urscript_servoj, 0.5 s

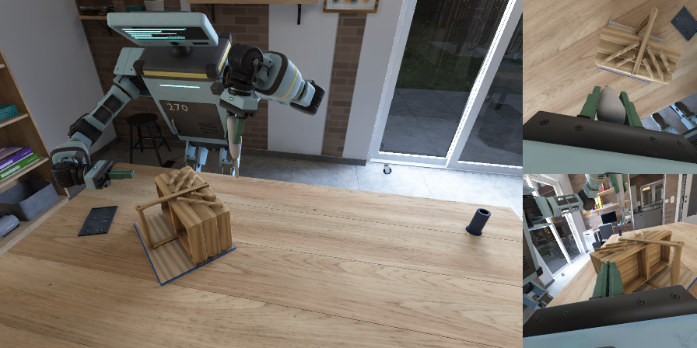R joints 75 29 -55 73 -38 71 91, 521 -43 949, -25 97 -3, 97 25 0, 2. L joints 115 57 -59 98 94 -106 1, 520 331 1124, 20 -17 -97, -65 -76 0, 33. Torso joints 420. Base. Camera 1211 565 1468, -82 -18 -54, -21 98 0
servoj([1.3101, 0.5077, -0.9614, 1.2810, -0.6670, 1.2433, 1.5934]) # right
rq_move(250) # right
servoj([2.0028, 0.9947, -1.0212, 1.7030, 1.6381, -1.8463, 0.0168]) # left
rq_move(177) # left
set_torso([0.420])
set_base([0.000, 0.000, 0.0000])

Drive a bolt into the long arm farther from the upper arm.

servoj([1.2927, 0.4964, -0.9664, 1.2499, -0.6660, 1.2557, 1.5714]) # right
rq_move(245) # right
servoj([2.0386, 0.7749, -1.1046, 1.7539, 1.6207, -1.8007, 0.2817]) # left
rq_move(255) # left
set_torso([0.427])
